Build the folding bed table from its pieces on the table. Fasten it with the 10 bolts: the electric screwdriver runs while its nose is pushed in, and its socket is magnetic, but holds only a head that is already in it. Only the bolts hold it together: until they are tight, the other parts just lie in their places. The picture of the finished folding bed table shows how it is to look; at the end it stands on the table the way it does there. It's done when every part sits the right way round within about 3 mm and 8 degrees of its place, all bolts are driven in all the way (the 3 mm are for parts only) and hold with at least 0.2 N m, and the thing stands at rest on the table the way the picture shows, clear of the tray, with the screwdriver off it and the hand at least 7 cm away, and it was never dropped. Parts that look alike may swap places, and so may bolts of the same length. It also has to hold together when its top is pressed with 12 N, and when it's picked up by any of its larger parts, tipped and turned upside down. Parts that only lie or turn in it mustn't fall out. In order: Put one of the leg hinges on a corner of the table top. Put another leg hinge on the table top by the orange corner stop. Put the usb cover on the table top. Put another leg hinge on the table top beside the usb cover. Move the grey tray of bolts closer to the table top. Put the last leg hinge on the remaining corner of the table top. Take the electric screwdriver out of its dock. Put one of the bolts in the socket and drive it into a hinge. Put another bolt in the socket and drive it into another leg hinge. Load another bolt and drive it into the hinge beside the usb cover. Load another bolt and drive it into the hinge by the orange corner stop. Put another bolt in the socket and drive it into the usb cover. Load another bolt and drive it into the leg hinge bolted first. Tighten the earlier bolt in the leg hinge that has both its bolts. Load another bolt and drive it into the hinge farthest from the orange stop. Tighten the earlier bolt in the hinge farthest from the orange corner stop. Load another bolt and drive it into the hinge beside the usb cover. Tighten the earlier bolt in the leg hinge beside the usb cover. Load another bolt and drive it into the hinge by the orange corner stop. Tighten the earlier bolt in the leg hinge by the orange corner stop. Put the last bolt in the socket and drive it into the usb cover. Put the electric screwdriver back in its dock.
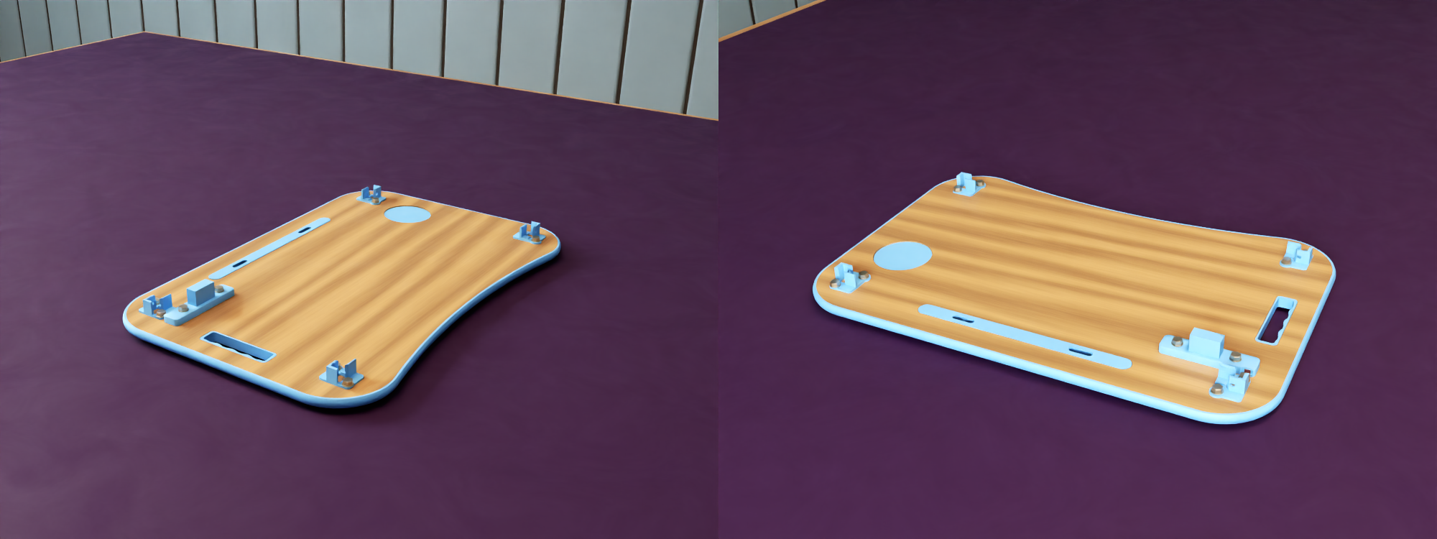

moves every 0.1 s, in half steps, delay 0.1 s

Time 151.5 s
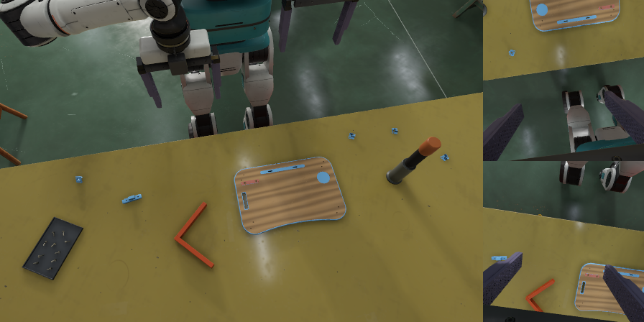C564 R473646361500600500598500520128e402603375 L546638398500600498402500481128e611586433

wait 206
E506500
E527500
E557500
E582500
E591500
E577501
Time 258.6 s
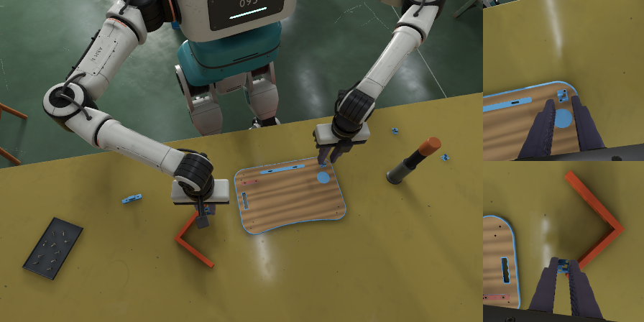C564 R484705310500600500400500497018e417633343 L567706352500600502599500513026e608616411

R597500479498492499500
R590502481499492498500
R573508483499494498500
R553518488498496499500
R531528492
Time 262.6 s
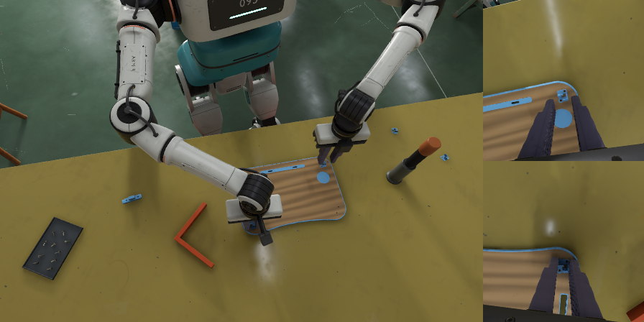C564 R512714303501600499401501487018e447638340 L567706352500600502599500513026e608616411

hold
hold
hold
hold
hold
hold
hold
hold
hold
hold
hold
hold
R500502500500500500509
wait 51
R500498500
R500492500
R498480499
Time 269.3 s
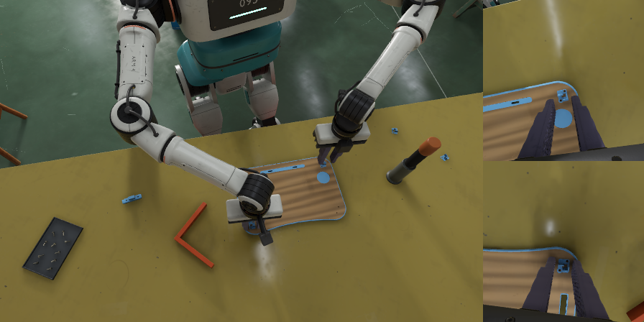C564 R512714304500600499401500487027e447638340 L567706352500600502599500513026e608616411

R496468499
R483466502500498500540
R461470506500498500540
R439478510500496500540
R421488516502494501540
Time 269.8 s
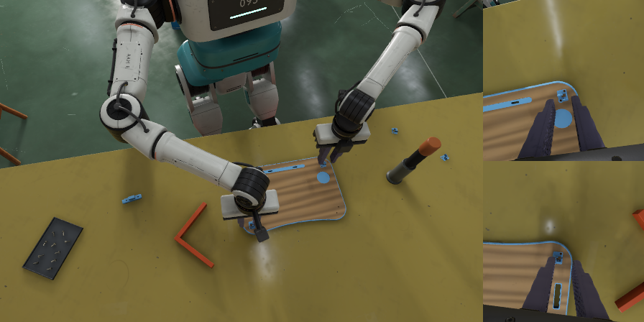C564 R508707304501600499401500486027e441635339 L567706352500600502599500513026e608616411

R408498518502494501540
R404502517502494501527
R404500517502494501500
R402500518502492501500
R402500518502492501500
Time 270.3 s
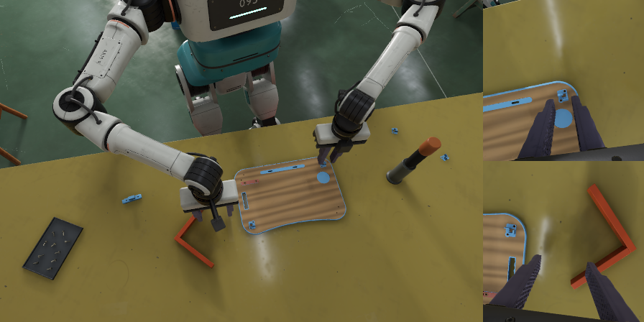C564 R484705308501600499402501481070e417634343 L567706352500600502599500513026e608616411

R403500519502494501500
R403500519502494501500
R404500517502494501500
R404500517499492502500
R404498517499492502500
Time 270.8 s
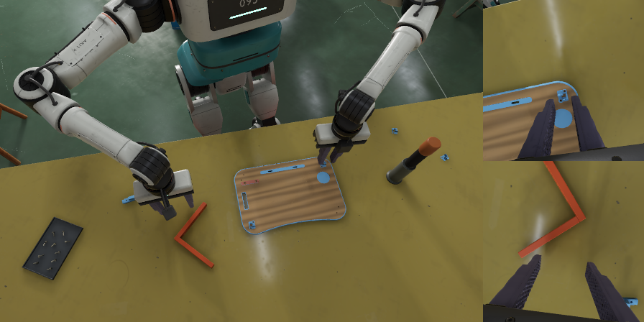C564 R457705313501600499403501474070e394632356 L567706352500600502599500513026e608616411

R404498517502494501500
R404500517502494501500
R410504517502494501500
R422508514502494501500
R441516511
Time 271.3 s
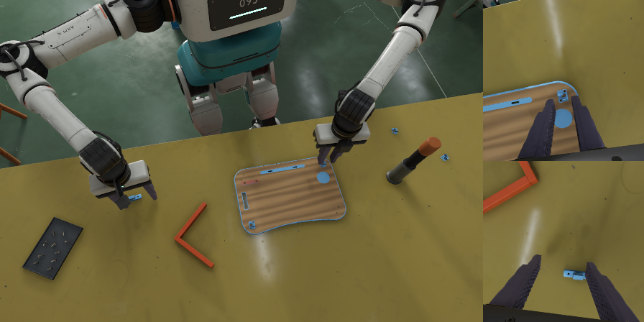C564 R431705318501600499405501468070e379630372 L567706352500600502599500513026e608616411

R462524508499498502500
R481524503
R494518500
R500512500
hold
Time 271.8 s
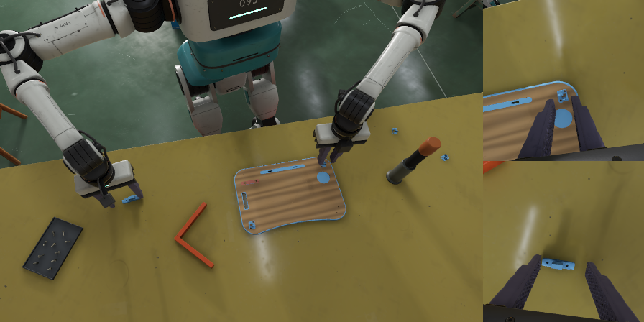C564 R422710320501600499406501465070e375630377 L567706352500600502599500513026e608616411

hold
R500500500
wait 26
R502504501
R503508503
R507512506
R507518506
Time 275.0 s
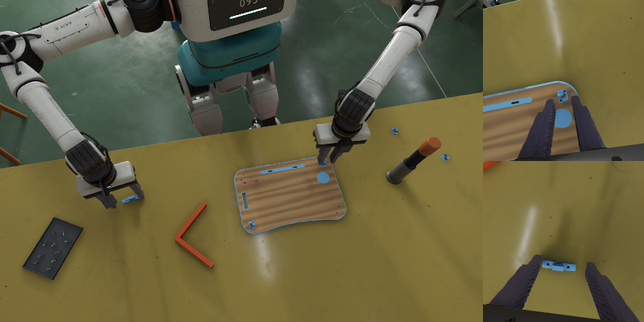C564 R422712320501600499406500466070e375630377 L567706352500600502599500513026e608616411

R505520504
R504518501
R502514501500500500491
R500508500
R500504500
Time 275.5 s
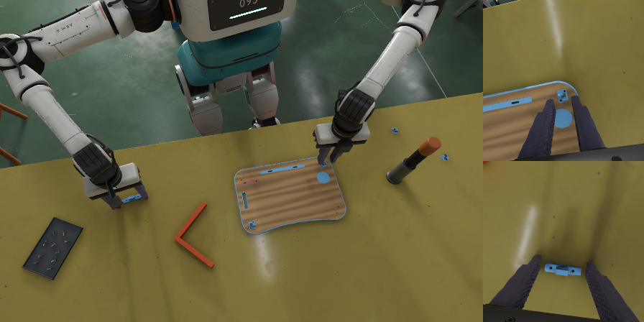C564 R424716321501600500406500466070e376631376 L567706352500600502599500513026e608616411

hold
hold
R498502499501500498492
hold
R498504499500500500500
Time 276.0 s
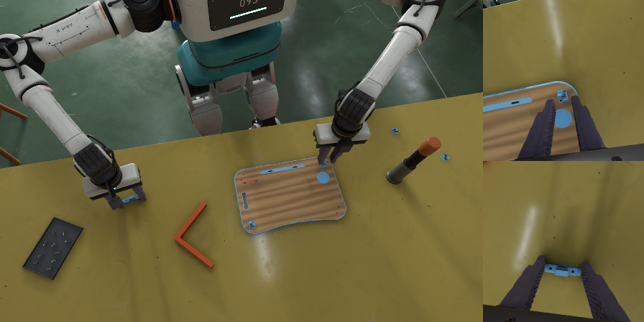C564 R424716321501600500406501466057e376631376 L567706352500600502599500513026e608616411

hold
R498504499500500500496
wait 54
R498500499 L502500501
R498494499 L511500507
R500484500 L525500515500502500504
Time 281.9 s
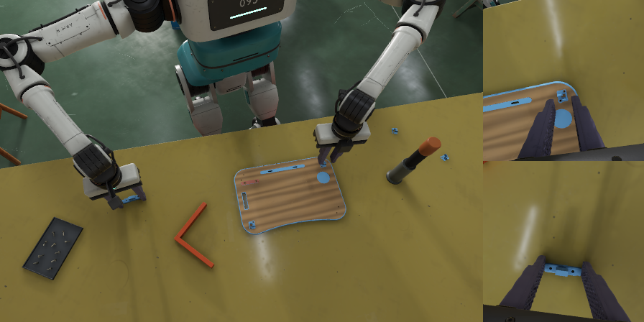C564 R423716321501600500406501466057e376631376 L568706353500600502599500512026e608616411

R502470501 L545498525500506500500
R504460501 L559498533500506500500
R510458503 L574498541500508500500
R522462504 L581498545500508500500
R543472508500502500500 L584498548500508500500
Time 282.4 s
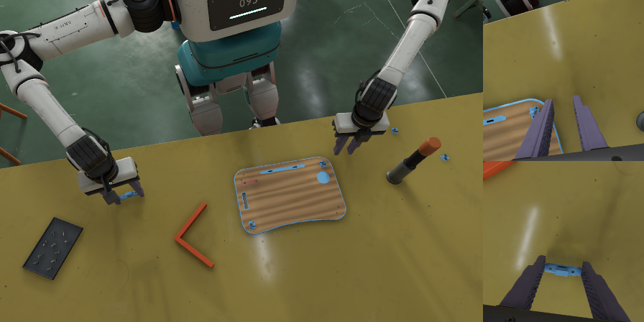C564 R425707321501600499406501466057e375630377 L583705361500600501600500507030e617616422

R564484509500504500500 L582500548502508501500
R580494512502504501500e531502455 L583500546502510501500e528500566
R591498515502504501500 L583500546500510500500
R596498514500506500500 L584500548500508500500
R597502516 L584500550501508498500
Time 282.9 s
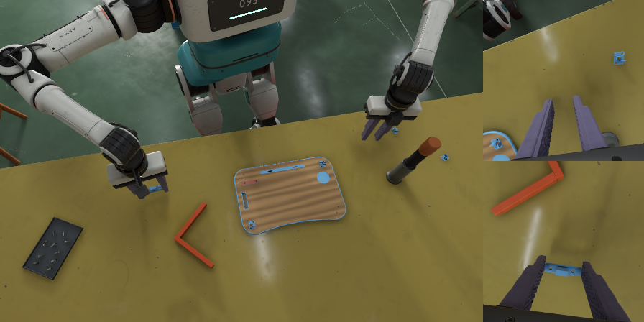C564 R445704324500600500405500469057e382630368 L606705374499600501600501498030e626617442

R597502516501504498500 L584500548501508498500
R597502516501506498500 L580502547502508499500
R598500515498506499500 L570508540502508501500
R596500514498504499500 L556516532500506500500e504504530
R595500516501504498500 L536522520
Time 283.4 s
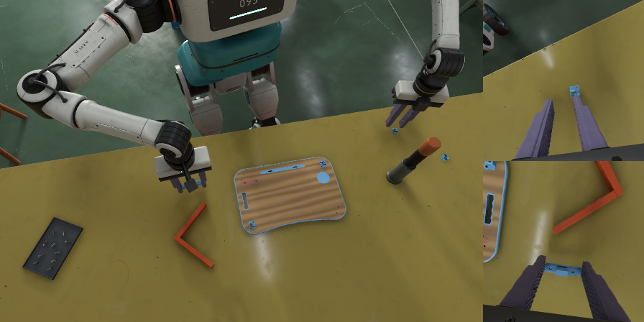C564 R472704329500600499403500474057e398633353 L627706386499600501600501491030e630620458

R597500516501504498500 L520524512501502498500
R598502515500506500500 L509522505
R596500514500506500500 L502514501
R592500513499504498500e584500475
R584504513499504498500 L498502499e500500500
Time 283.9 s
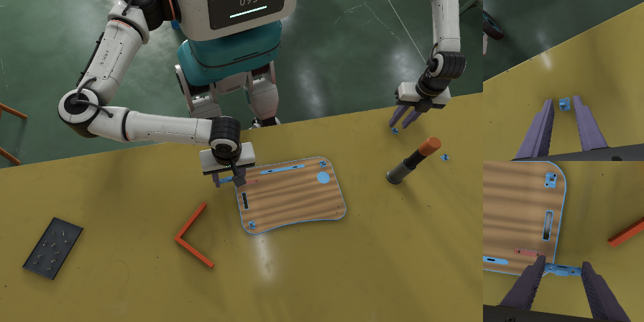C564 R498704333500600500402500479057e421635342 L631711389500600502599500489030e630621460

R564512509e560508492
R544522506
R521532506501502498500
R508526500
R500522500 L500498500
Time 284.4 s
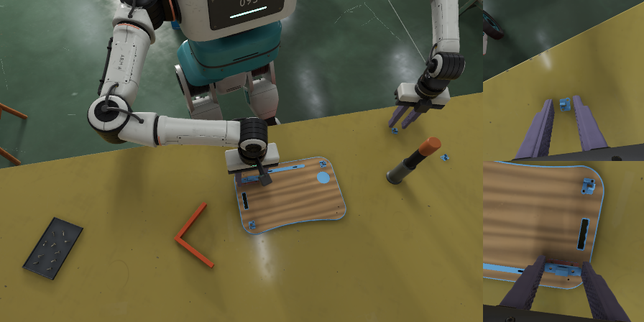C564 R511709335501600500402501481057e436637340 L631711389500600502599500489030e630622460

R498514501
R498506499
R500502500
hold
hold
hold
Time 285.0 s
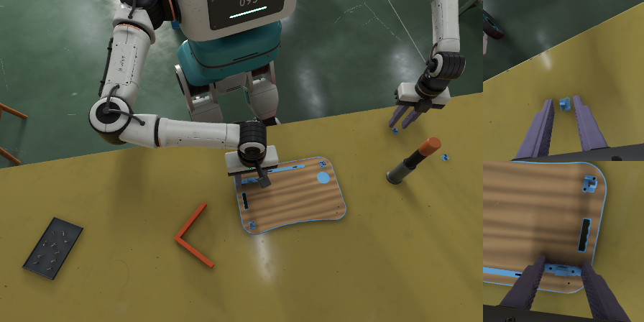C564 R511712335501600500402501481057e436639340 L631711389500600502599500489030e630622460

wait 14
R501504498
R501508498
R500508500
R500506500
R500504500
R500504500
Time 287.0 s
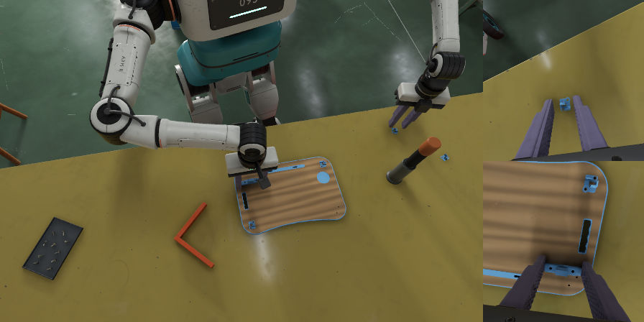C564 R511713335501600500402501481057e436639340 L631711389500600502599500489030e630622460

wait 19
R500502500500500500514
R500502500500500500509
hold
hold
hold
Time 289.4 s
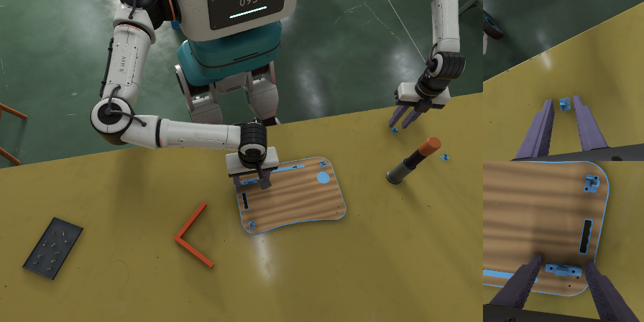C564 R511714335501600500402501481071e436639340 L631711389500600502599500489030e630622460

hold
hold
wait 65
R500492500 L501504498
R500478500501500498540 L501510496500502500500
R495464496500500500540 L502516494500504500500
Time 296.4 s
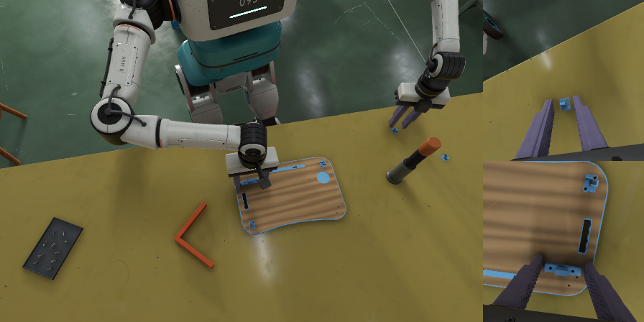C564 R511713335501600500402501481066e436639340 L631711388500600502599500489030e630622459

R485458494500502500540 L502520494500504500500
R459468484500504500540 L501520496
R430484475500508500520 L501516498
R413494468500510500500 L500510500
R408496466502510501500 L500506500
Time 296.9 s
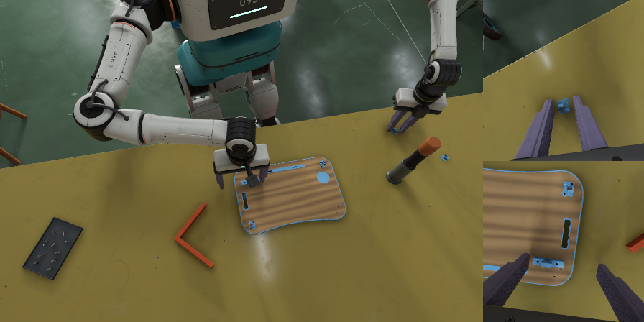C564 R502705332501600500401501484106e427635341 L631716387500600502599500487030e630623457

R406496466502510501500 L500504500
R408496466499510502500
R408496466499510502500
R408498466499510502500
R408498466502510501500
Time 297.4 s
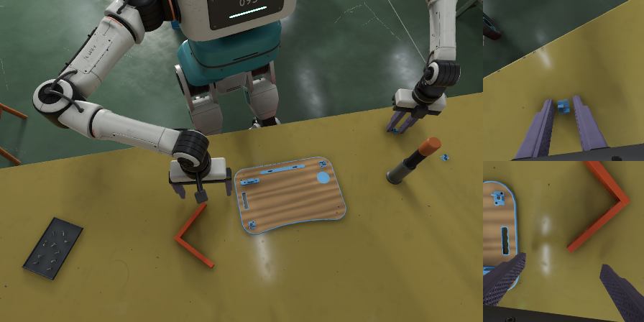C564 R477704322502600500400501494118e406634348 L631717387500600502599500487030e630623457

R408498466502510501500
R406498466499510502500
R408496466499510502500
R408496466499510502500
R408498466499510502500
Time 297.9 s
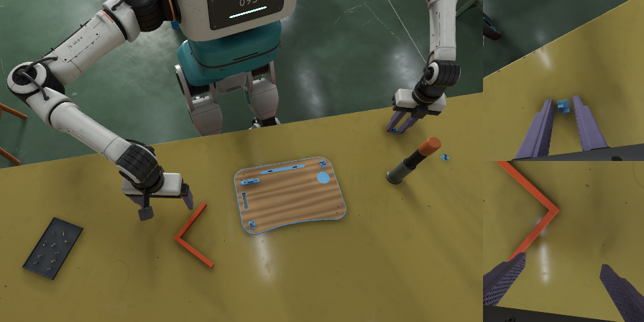C564 R451703313501600500400501503118e391632358 L631717387500600502599500487030e630623457

R408498464500510500500
R410496465500510500500
R408496466499510502500
R407496468499510502500
R408496466499510502500
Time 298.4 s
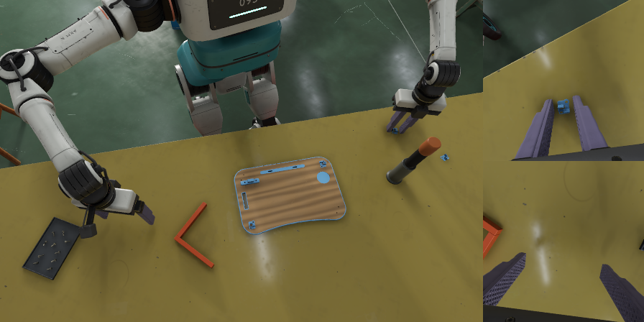C564 R426702303501600500401501513118e384631366 L631717387500600502599500487030e630623457

R408496466498510501500
R408496466498510501500
R408496466499510502500e503492497
R408498466499510502500
R406498464499510502500
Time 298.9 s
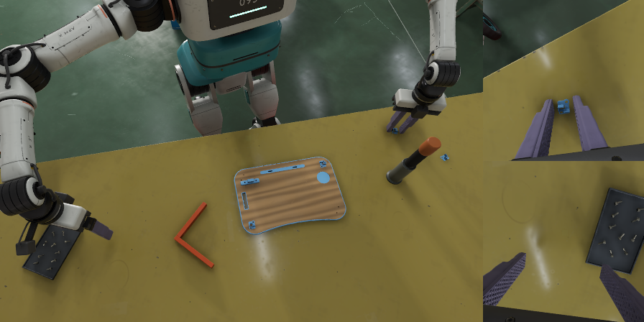C564 R400701294501600500402501522118e382630367 L631717387500600502599500487031e630623457

R406498464499510502500
R410498465498510501500
R427508472498508501500
R450520480499506502500 L500502500500500500492
R473526486
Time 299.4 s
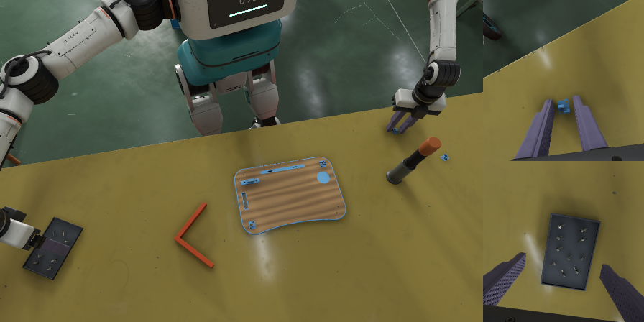C564 R376701286501600499405502531118e390631360 L631717387500600502599500487030e630623457

R489528493
R499518498
hold
hold
L500502500500500500496
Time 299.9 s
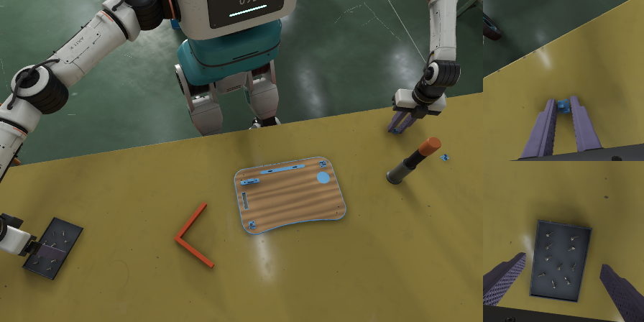C564 R372706284501600499405501532118e394633356 L631717387500600502599500487022e630623456

hold
L500502500500500500497
hold
L500502500500500500496
hold
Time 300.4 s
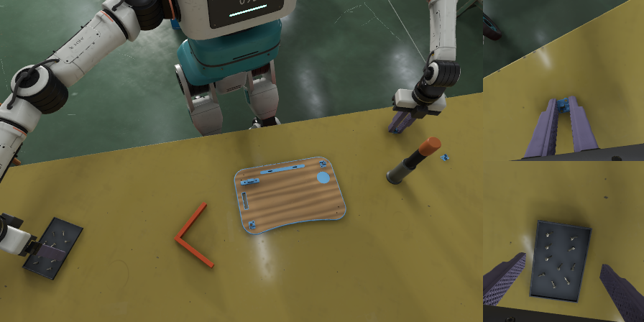C564 R372706284500600499405501532118e394633356 L631717387500600502599500487018e630623456

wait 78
R500502500
R503508503 L500494500
R507518506 L500480500
R508526508 L500460500
R511532511 L500448500
R511530507 L486452498
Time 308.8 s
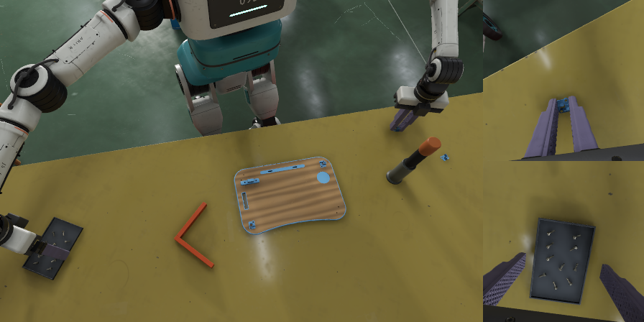C564 R374710285500600499405500532118e392634358 L631712387500600502599500487017e630622458

R503524503 L468466495
R500518500 L450482494
R499512502 L434494492
R500506500 L425498492
L424500491e496490476
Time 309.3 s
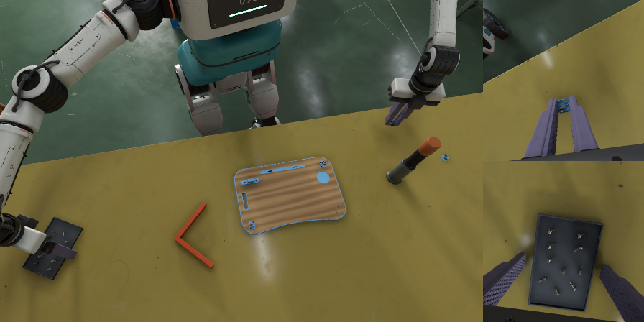C564 R375716286500600499405500532118e391636359 L621704386501600502599500487017e630619458

L424500491
R500500500 L424500489
L422502489
L422502491
L433500494
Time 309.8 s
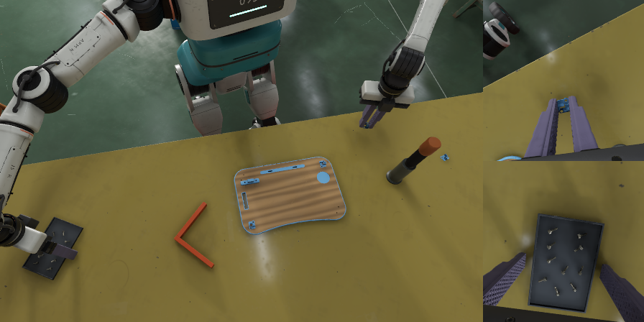C564 R375716286500600499405501532118e391637359 L600705384501600502599499487017e628617449

L450500494
L470500496
hold
hold
R500500500500500500472
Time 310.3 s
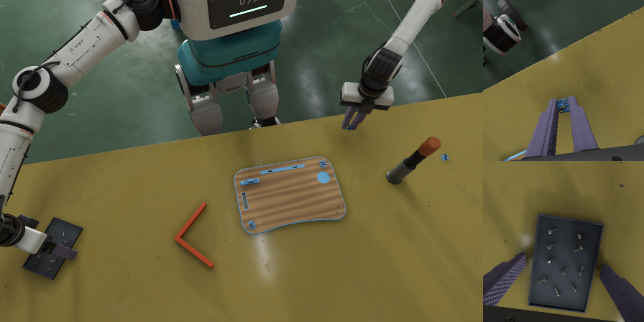C564 R375716286500600499405501532118e391637359 L588705382500600502599500487017e627617443

hold
L500500500
hold
hold
hold
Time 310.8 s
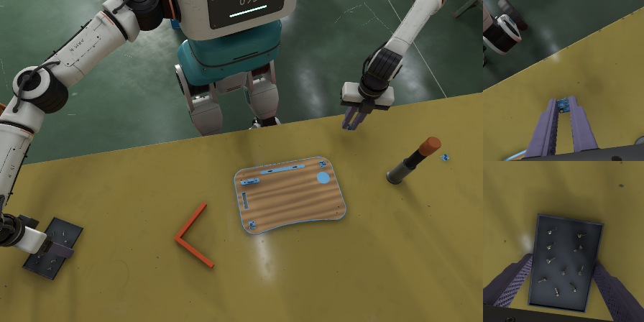C564 R375716286500600499405500532096e391637359 L588705382500600502599500487017e627617443

R502500501500500500492
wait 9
R500498500
R500494500
R500488500
R500480500
R504470501
R507460504
R514462508
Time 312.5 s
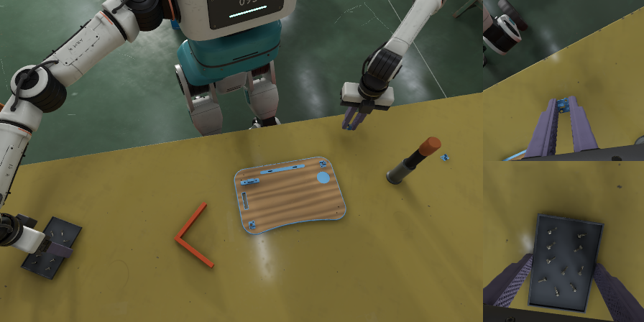C564 R375714286500600499405500532096e391636359 L588705382500600502599500487017e627617443

R525468515
R535474522
R544480527
R553486533
R560492537
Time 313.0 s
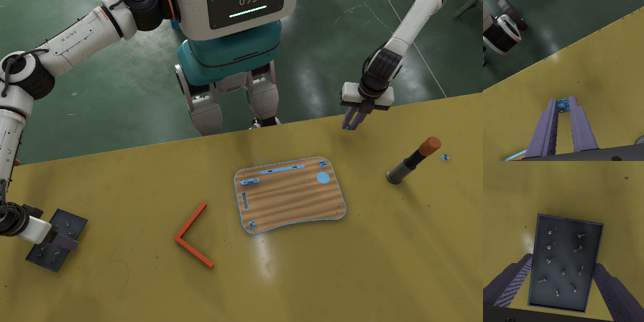C564 R383707291500600499405500532096e383632366 L588704382500600502599500487017e627617443

R562494540
R564494540
R564494540
R564492538
R564492538
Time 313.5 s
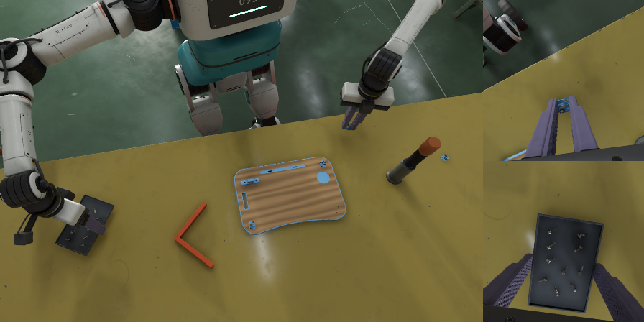C564 R399707302500600499405500532096e378630373 L588705382500600502599500487017e627617443

R564494538
R564494538
R564494538
R565496541
R564496540
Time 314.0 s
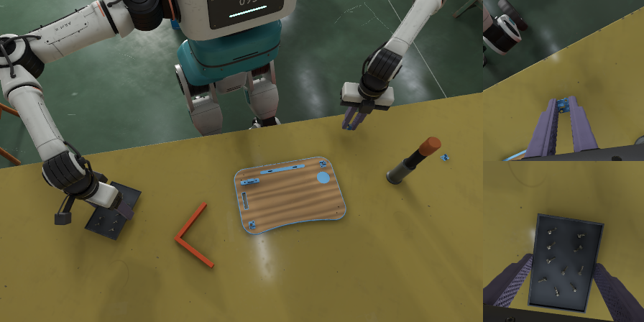C564 R417707312500600499405500532096e377630375 L588705382500600502599500487017e627617443

R564494538
R564494538
R564496540e511500484
R564494538
R564494538
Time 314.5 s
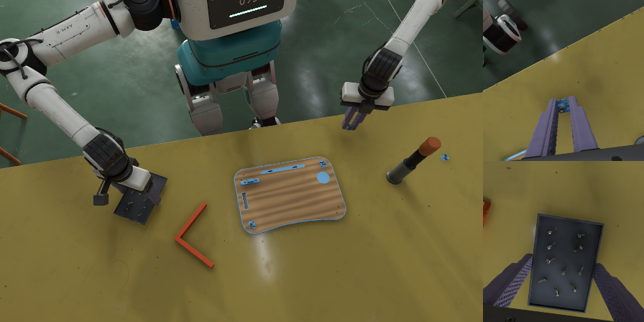C564 R434708323500600499405500532096e378631372 L588704382500600502599500487017e627617443

R564494538
R564494538
R564494538
R558498537
R549502532e524506473
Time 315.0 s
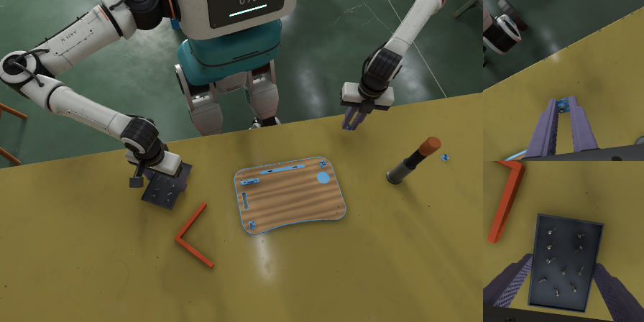C564 R452708334500600499405500532096e384634366 L588705382500600502599500487017e627616443

R539508525 Le499496502
R530510519
R521514514
R510520509
R503518503
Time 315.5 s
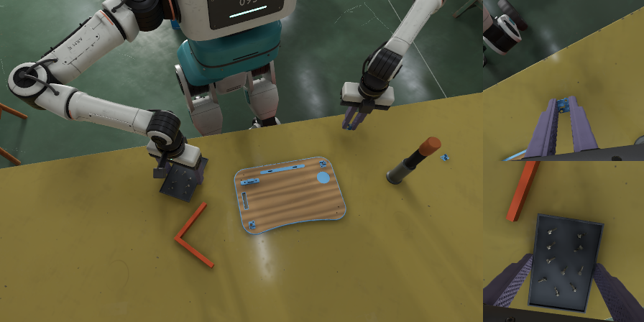C564 R462712340500600500405500532096e390636360 L588705382500600502599500487017e627616443

R502514501
R500508500
R500502500
R500498500
R502498501
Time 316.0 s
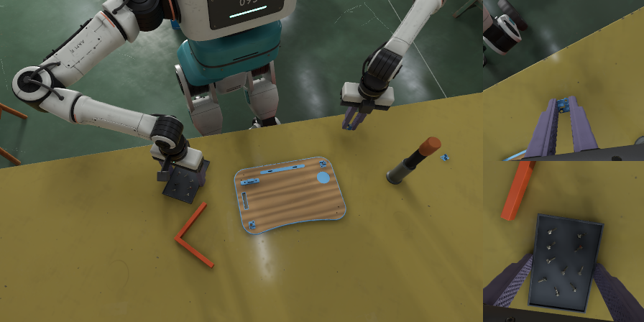C564 R462716340501600500405501532096e390637360 L588705382500600502599500487017e627616443

hold
hold
hold
hold
hold
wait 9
